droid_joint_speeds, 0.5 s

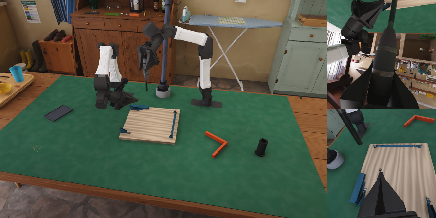R joints 8 17 105 73 35 72, 322 -97 150, -26 79 -56, 95 32 1, 1. L joints 69 6 68 55 127 26, 290 -53 326, 79 -36 -50, 42 91 0, 35. Camera 1441 267 916, -80 -15 -58, -18 98 0

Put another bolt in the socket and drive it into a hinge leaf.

[0.33, -0.13, 0.24, -0.19, -0.23, 0.14, 1.00, 0.00, 0.00, 0.00, 0.00, 0.00, 0.00, 0.67]
